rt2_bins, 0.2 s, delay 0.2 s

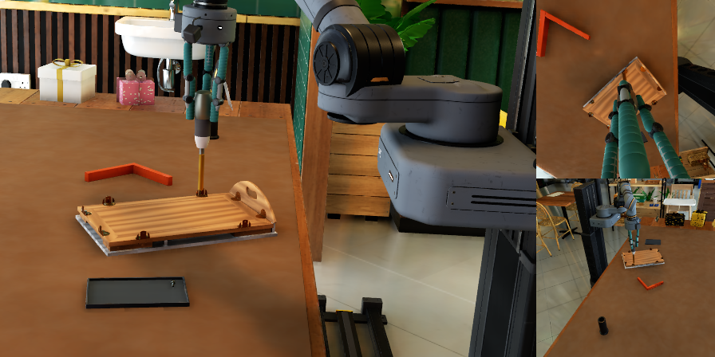R 457 -360 194, 3 -2 -100, -89 -46 -2, 37. Base. Camera 337 1227 528, -1 -96 -28, -100 -1 6

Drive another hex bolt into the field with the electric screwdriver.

0 128 128 126 128 128 128 216 128 128 128
